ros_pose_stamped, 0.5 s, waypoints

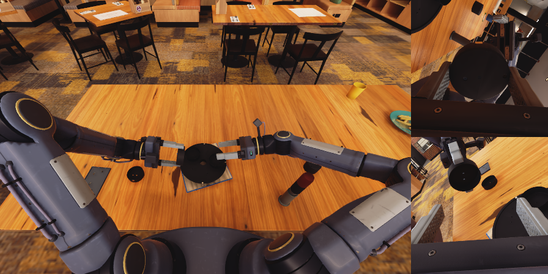R 420 -58 202, 2 97 -23, 86 -14 -49, 97. L 400 99 196, 0 -98 -22, 35 -20 91, 72. Base. Head 0 50. Camera 50 0 728, 64 0 -77, 0 -100 0
right_pose: {position: {x: 0.4202, y: -0.0579, z: 0.2022}, orientation: {x: -0.685, y: -0.382, z: -0.316, w: 0.534}}
right_gripper: {position: 0.0966}
left_pose: {position: {x: 0.4001, y: 0.0992, z: 0.1960}, orientation: {x: 0.767, y: 0.141, z: -0.111, w: 0.616}}
left_gripper: {position: 0.0724}
base: {forward: 0.0000, left: 0.0000, turn_left: 0.000}
head: {pan: 0.001, tilt: 0.878}

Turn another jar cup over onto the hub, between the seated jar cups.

right_pose: {position: {x: 0.4120, y: -0.0522, z: 0.2180}, orientation: {x: -0.594, y: -0.397, z: -0.395, w: 0.577}}
left_pose: {position: {x: 0.4125, y: 0.0137, z: 0.2186}, orientation: {x: 0.703, y: 0.129, z: -0.122, w: 0.689}}
left_gripper: {position: 0.0629}
base: {forward: 0.0003, left: 0.0001, turn_left: 0.000}
